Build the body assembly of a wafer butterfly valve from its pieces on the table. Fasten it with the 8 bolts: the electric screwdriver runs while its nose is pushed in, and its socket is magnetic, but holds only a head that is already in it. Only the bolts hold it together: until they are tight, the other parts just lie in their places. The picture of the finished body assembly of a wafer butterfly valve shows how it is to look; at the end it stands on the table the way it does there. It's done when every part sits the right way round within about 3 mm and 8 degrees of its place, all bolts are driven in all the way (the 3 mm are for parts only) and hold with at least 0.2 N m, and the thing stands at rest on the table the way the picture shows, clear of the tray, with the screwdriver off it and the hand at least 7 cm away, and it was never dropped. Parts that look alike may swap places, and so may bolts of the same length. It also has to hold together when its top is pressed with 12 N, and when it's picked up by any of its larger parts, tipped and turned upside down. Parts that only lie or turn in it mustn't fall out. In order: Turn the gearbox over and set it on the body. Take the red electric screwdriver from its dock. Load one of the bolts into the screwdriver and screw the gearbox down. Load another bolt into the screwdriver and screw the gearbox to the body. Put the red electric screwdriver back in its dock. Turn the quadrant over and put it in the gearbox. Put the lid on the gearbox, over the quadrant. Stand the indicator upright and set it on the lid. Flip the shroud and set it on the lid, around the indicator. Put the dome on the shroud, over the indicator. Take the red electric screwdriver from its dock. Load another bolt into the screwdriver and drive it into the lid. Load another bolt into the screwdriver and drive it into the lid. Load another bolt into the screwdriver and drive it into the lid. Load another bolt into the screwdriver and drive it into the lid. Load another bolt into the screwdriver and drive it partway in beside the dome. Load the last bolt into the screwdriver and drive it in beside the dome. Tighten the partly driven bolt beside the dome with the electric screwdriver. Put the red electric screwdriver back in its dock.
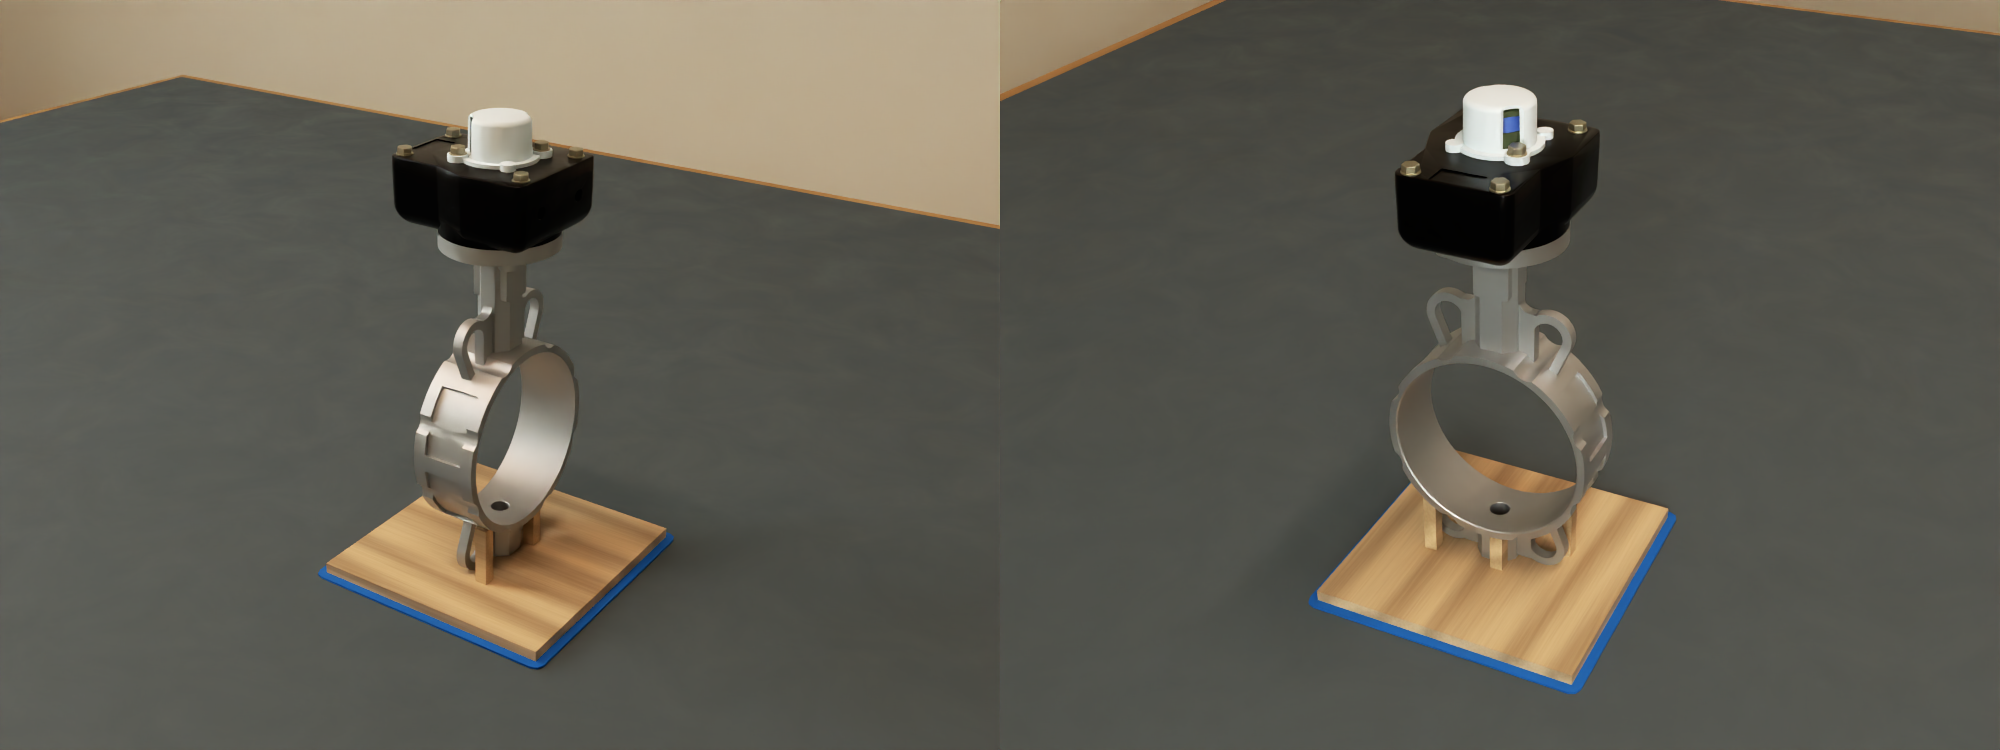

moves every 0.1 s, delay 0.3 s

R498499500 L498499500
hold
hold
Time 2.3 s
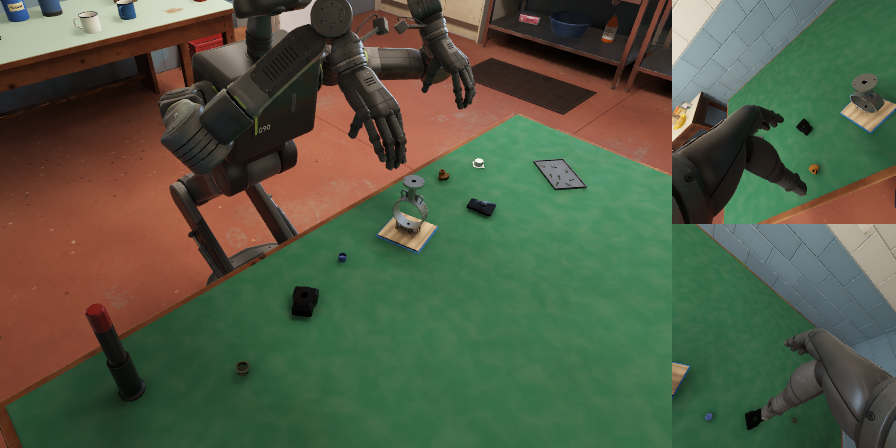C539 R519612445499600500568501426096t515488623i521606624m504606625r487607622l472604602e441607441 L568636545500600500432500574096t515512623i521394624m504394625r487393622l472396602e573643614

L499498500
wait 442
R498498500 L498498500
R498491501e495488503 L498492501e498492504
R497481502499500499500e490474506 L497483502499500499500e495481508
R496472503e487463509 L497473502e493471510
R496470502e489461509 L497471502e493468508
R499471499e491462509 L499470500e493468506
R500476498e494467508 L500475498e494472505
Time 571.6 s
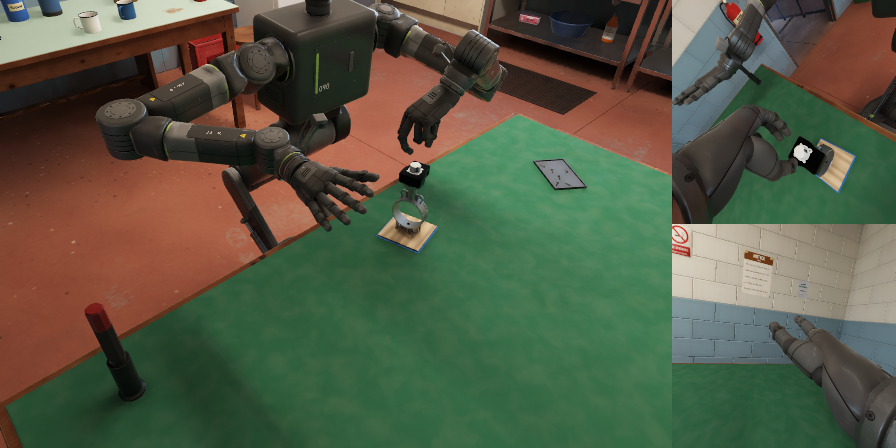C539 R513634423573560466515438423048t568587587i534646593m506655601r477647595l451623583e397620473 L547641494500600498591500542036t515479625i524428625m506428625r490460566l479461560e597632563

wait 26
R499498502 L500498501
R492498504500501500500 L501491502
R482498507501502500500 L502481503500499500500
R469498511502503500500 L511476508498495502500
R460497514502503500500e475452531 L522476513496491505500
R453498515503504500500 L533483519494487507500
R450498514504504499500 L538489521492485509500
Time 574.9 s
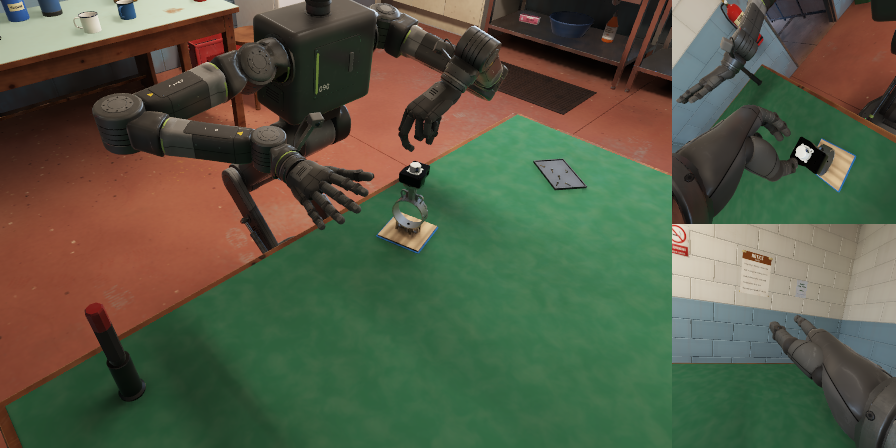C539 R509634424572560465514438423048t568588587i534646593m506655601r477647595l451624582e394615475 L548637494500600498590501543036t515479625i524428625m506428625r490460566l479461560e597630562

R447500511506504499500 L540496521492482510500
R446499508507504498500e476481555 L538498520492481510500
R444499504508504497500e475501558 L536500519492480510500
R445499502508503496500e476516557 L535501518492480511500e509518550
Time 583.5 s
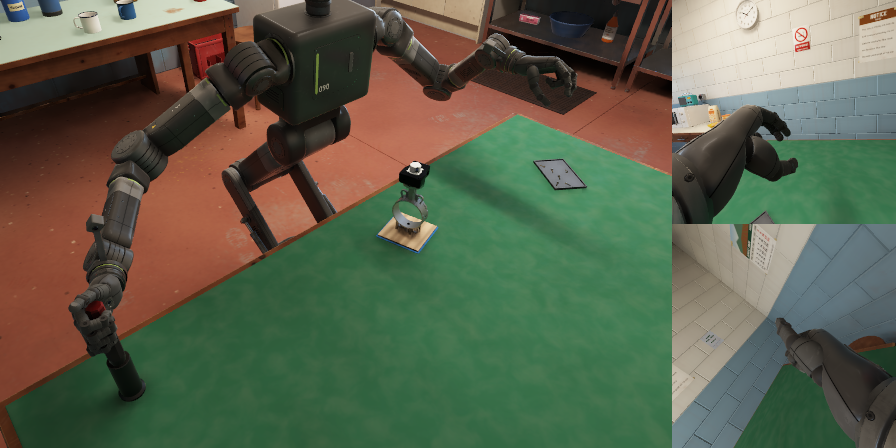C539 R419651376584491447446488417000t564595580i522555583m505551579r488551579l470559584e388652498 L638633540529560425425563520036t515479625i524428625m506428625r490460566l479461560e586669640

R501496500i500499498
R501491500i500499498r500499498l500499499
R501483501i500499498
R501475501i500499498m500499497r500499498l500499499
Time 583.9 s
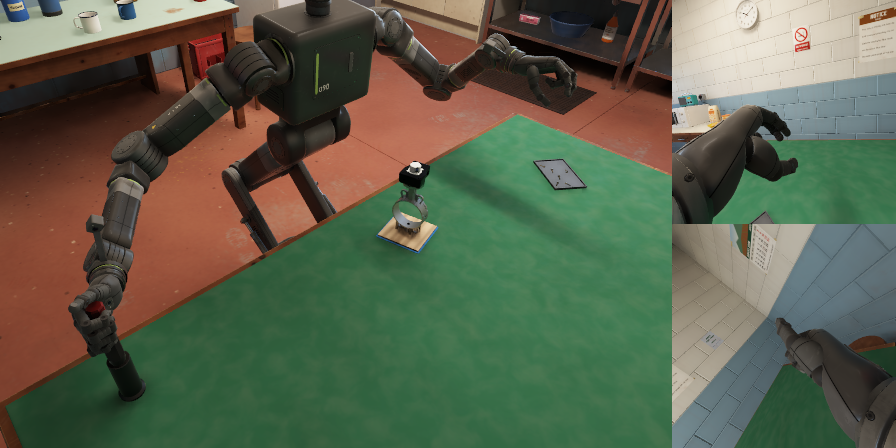C539 R420651375584491447446488417000t564595580i522554581m505550578r488550578l470558583e388652498 L638633540529560425425563520036t515479625i524428625m506428625r490460566l479461560e586669640

R501468501i500499498
R502464500501500501500i500499498r500499498
R502465499i500499498l500499499
R502467498501500501500i500499498
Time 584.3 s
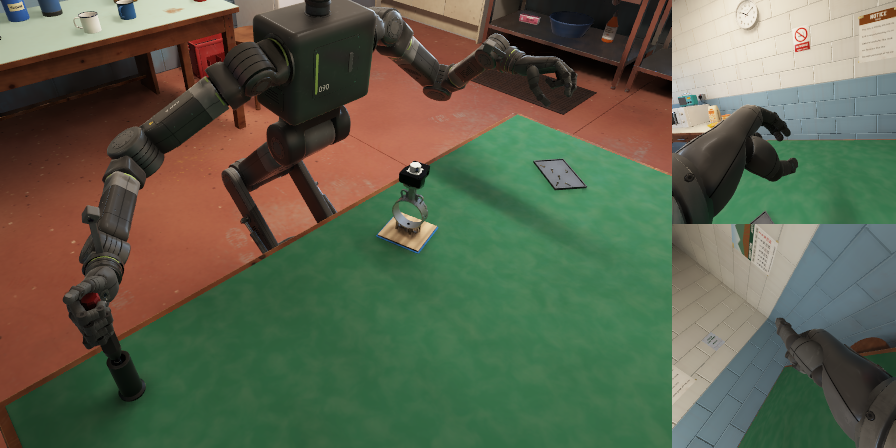C539 R419645375584491447446488417000t564595580i522553579m505548577r488549577l470557582e386650498 L637633539529560425425563520036t515479625i524428625m506428625r490460566l479461560e586669640

R502471497501499501500r500499498
R503475497501499501500i500499498l500499499
R503480497m500499497
R503484498i500499498r500499498
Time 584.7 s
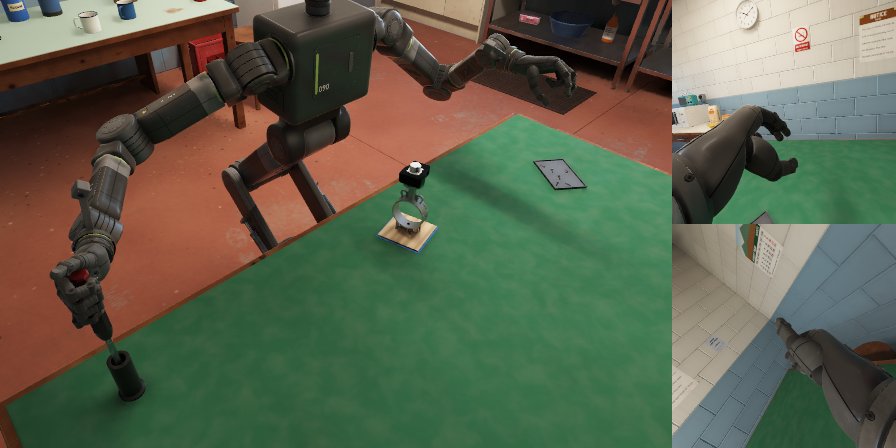C539 R420632375584492447446488417000t564595580i522552579m505548576r488548576l470556581e383641498 L638633540529560425425563520036t515479625i524428625m506428625r490460566l479461560e586669640

R502488499
Ri500499498l501499499
Rm500500497r500499498
hold
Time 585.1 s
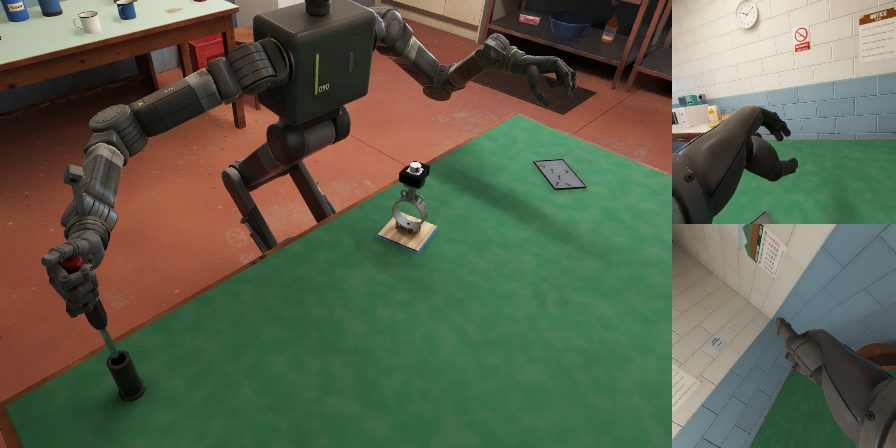C539 R420625374585493447447489416000t564595580i522551578m505547576r488547575l470555580e381635496 L638633540529560425425563520036t515479625i524428625m506428625r490460566l479461560e586669640

Ri500499498l500499499
Rm500500497r500500498
hold
Ri500499497l500499499
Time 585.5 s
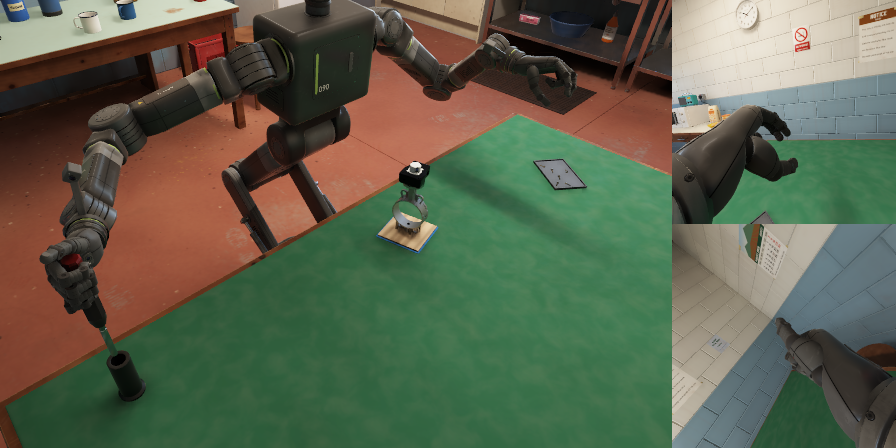C539 R420624374585493447447489416000t565595580i522551578m505546575r488546575l471554579e381634496 L637633540529560425425563520036t515479625i524428625m506428625r490460566l479461560e586669640

Rm500500497
hold
Rl500499499
Rm500500497r500500498
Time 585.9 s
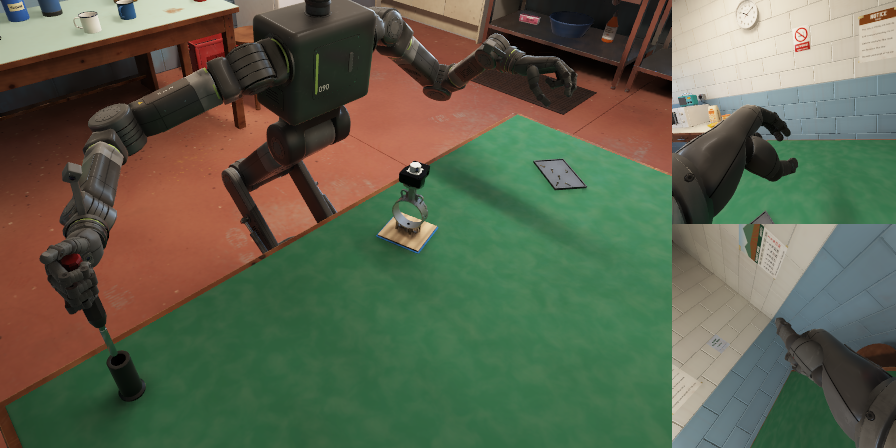C539 R420624374585493447447489416000t565595580i522550577m505546575r488546575l470553578e381634496 L638633540529560425425563520036t515479625i524428625m506428625r490460566l479461560e586669640

hold
Rl500499499
hold
Rr500500498
Rm500500497l500499499
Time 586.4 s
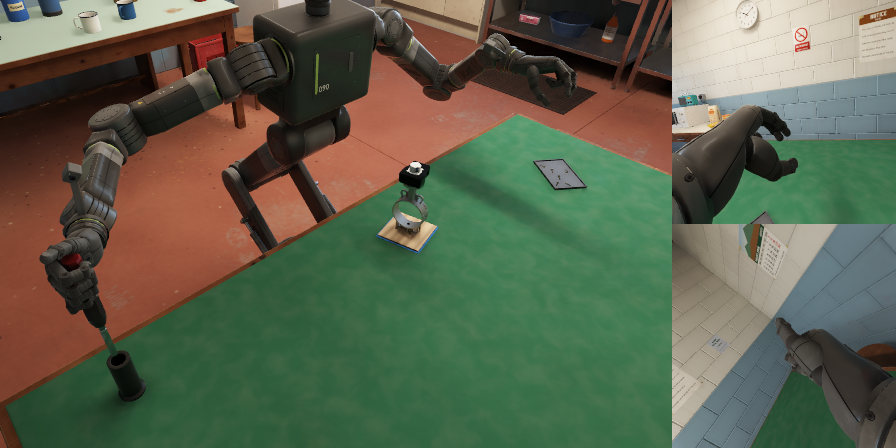C539 R420624374585493447447489416000t565595580i522550577m505546575r488546575l470552577e381634496 L638633540529560425425563520036t515479625i524428625m506428625r490460566l479461560e586669640

hold
hold
Rr500500498
hold
hold
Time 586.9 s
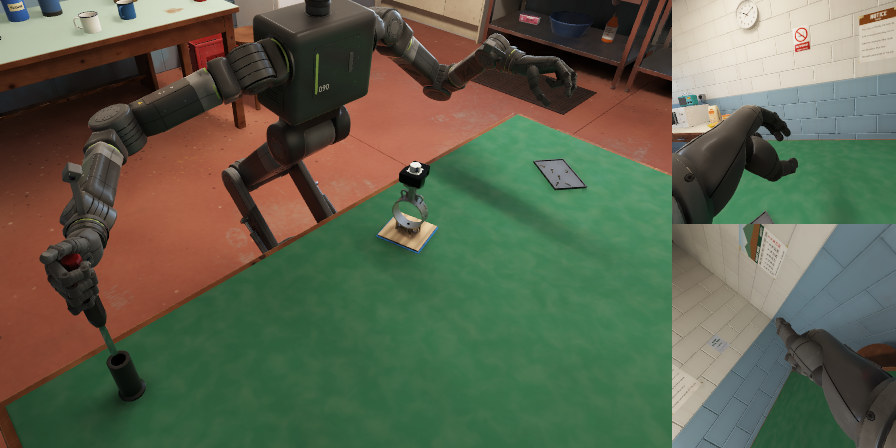C539 R420624374585493447447489416000t565595580i522550577m505545575r488545574l470551576e381634496 L638633540529560425425563520036t515479625i524428625m506428625r490460566l479461560e586669640

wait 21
R502493501
R502486501
R502480501
R502479500501500501500
R501480500
R501484500m500500497
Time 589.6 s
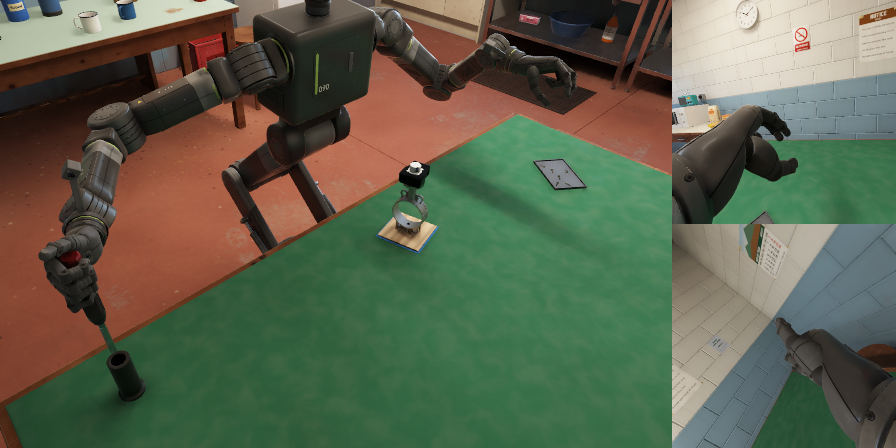C539 R420622374585493447447489416000t565595580i522550577m505545574r488545574l470551576e381633496 L637633539529560425425563520036t515479625i524428625m506428625r490460566l479461560e586669640

R501490500
Rr500500498
hold
hold
